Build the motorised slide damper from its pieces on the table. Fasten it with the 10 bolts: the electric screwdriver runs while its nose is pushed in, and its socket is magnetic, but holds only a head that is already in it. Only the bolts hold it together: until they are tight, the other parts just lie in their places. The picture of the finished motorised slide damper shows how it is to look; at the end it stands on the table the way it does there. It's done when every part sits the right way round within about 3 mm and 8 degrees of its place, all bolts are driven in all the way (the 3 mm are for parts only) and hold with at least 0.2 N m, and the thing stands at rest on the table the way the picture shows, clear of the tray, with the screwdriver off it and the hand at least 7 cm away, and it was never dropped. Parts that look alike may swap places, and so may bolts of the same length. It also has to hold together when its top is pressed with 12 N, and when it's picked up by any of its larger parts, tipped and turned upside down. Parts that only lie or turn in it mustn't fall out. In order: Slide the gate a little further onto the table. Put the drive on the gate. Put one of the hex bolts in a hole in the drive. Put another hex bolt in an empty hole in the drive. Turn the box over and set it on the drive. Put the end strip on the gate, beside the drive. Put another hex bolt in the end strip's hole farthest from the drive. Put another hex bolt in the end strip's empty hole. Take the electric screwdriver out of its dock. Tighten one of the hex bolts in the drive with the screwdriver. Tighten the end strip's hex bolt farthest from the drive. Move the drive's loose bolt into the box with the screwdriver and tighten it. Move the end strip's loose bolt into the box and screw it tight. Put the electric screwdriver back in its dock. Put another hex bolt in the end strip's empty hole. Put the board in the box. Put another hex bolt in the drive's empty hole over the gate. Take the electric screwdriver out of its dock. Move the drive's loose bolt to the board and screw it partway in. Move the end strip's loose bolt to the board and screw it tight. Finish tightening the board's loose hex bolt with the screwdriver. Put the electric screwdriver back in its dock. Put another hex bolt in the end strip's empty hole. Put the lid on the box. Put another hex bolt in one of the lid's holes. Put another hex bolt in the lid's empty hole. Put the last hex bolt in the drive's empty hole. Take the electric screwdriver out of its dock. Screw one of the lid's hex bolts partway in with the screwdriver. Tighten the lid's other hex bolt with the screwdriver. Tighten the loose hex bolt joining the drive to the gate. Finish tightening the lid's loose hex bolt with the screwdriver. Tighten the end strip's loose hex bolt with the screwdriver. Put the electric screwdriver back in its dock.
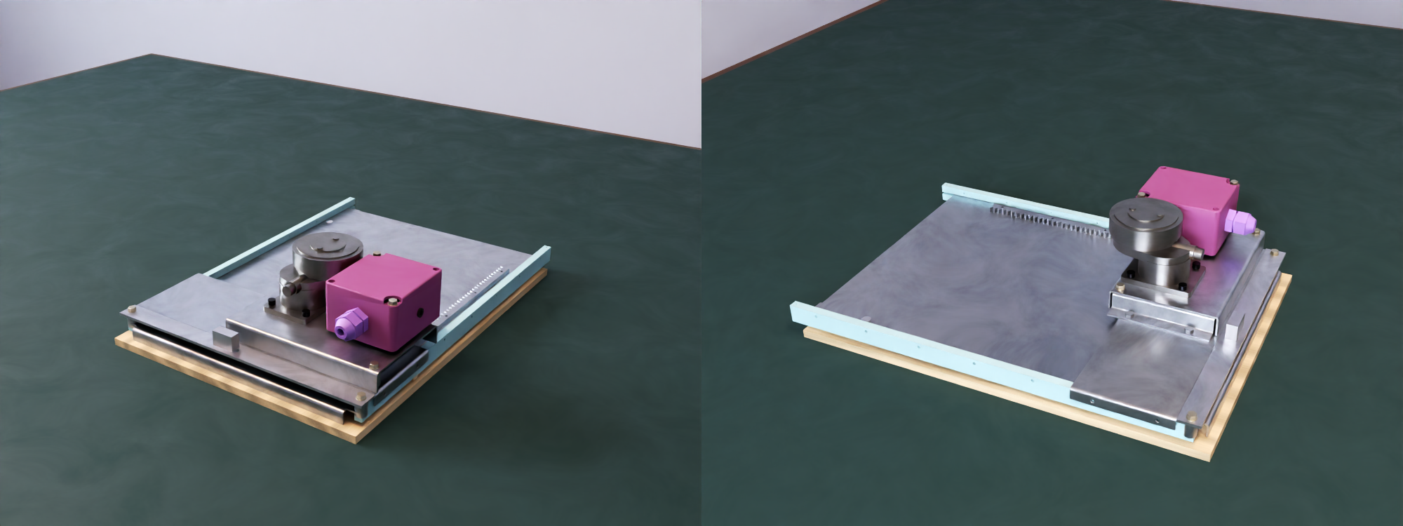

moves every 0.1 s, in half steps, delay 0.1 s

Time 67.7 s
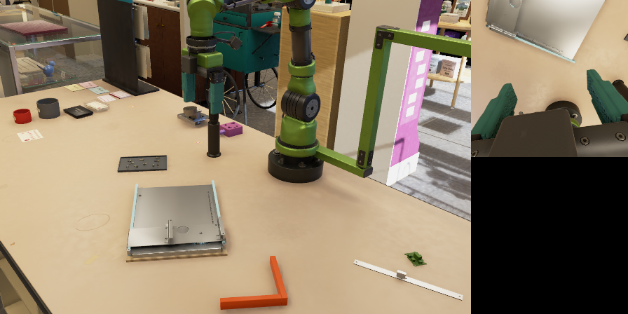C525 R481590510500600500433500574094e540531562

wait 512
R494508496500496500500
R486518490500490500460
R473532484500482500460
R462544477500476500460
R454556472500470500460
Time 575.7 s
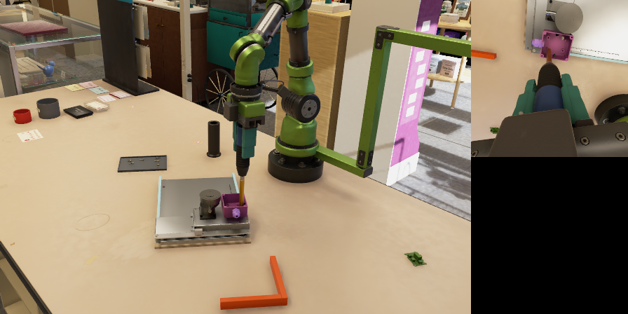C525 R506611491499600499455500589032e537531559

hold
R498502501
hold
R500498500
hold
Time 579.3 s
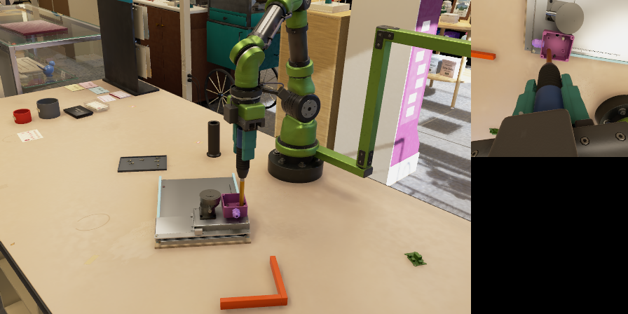C525 R506612491500600500455500589032e537531559

R500506500
hold
hold
R500506500
hold
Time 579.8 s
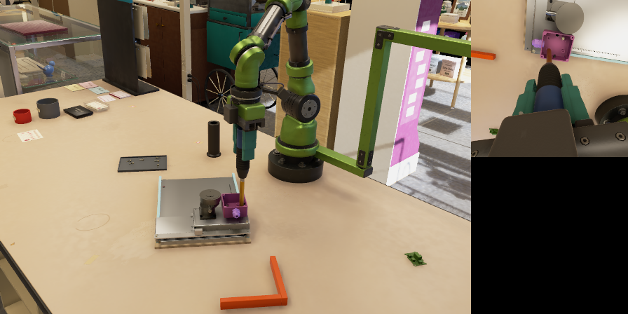C525 R506612490499600500455500589032e537531559

hold
R500506500
hold
hold
R500506500
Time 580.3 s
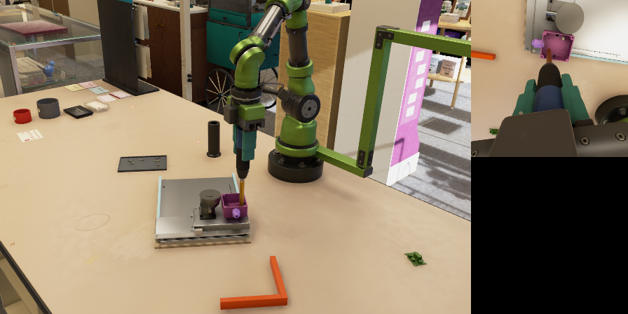C525 R506613490499600500455500589032e537531558

hold
R501506502
R501508502
hold
hold
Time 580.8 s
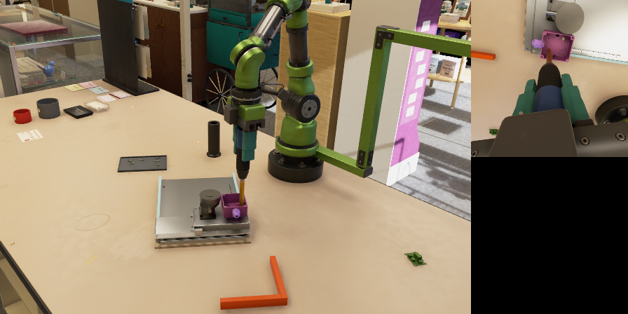C525 R506613491499600499455500589032e537531559

hold
hold
hold
hold
R500508500
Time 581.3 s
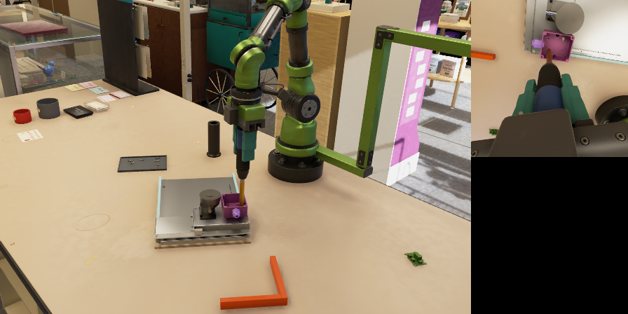C525 R506613491499600499455500589032e537531559

hold
hold
R498506501
hold
hold
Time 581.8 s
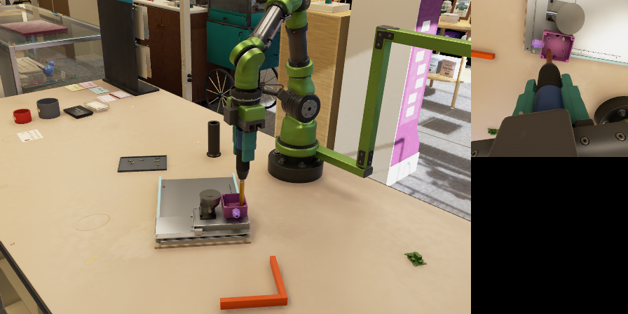C525 R506613491500600500454500589032e537531558

hold
hold
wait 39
R501500502
R501494502
R500490500
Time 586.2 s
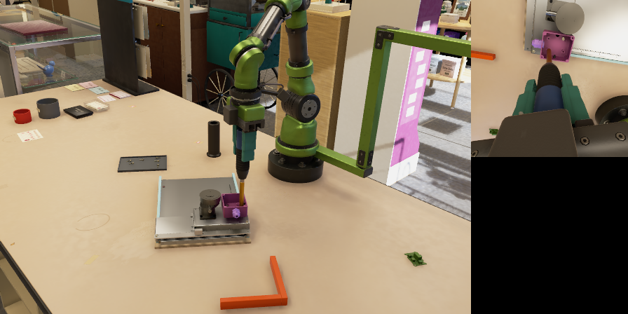C525 R506613491500600499455500589032e537531559

R498482501
R498462501
R500450500
R500450500
R500458500
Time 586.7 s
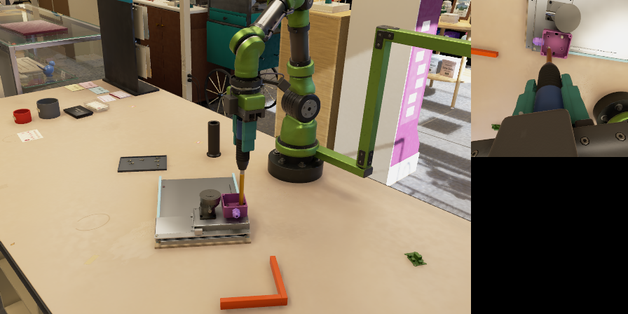C525 R506606491499600499455501589032e539531560

R500476500
hold
hold
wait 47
R501498502
R500494506
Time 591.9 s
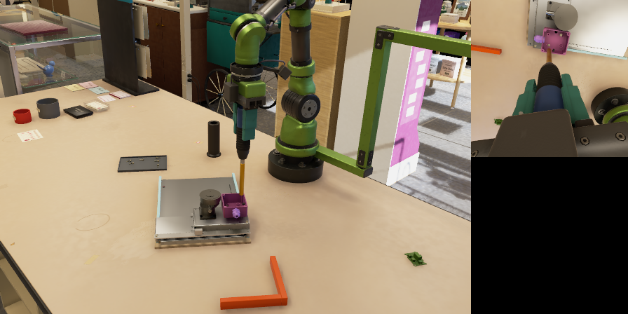C525 R506600491499600499455500589032e540531560

R497488516
R493484534
R488484557500502500500
R483484578
R480484594502502499500
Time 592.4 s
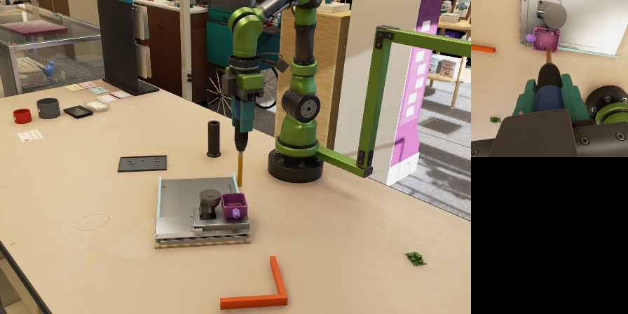C525 R505597498499600499455501589032e546530564

R481484602502502499500
R483486603502502499500
R482486601502502499500
R482488600502504499500
R482488600
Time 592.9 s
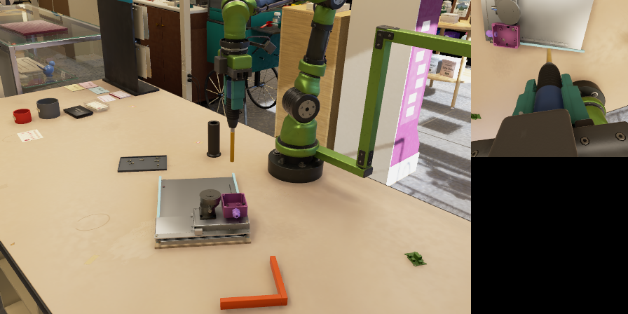C525 R499594526500600499457501590032e562531571

R480488600
R480488600503502501500
R481490602502504499500
R479492605
R475492604503502501500
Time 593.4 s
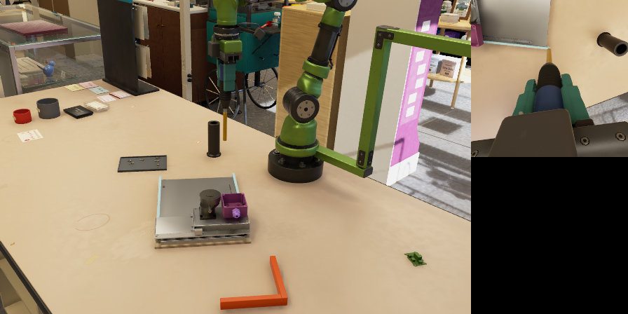C525 R494591553500600499460501591032e569533574

R475496604503502501500
R478500601502502499500
R478500601
R478502601503502501500
R480522583501504502500
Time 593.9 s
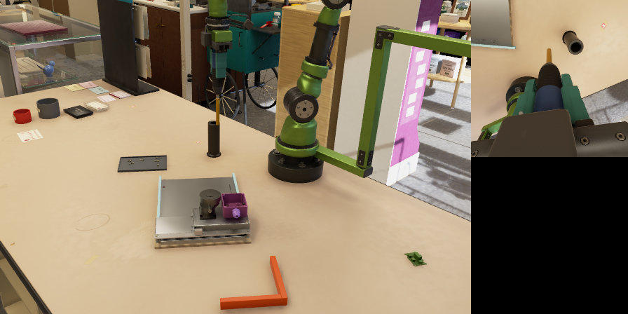C525 R487590581500600499461501592032e564532573

R486546556
R491570529502500499500
R496586508
R502580499
R501562497
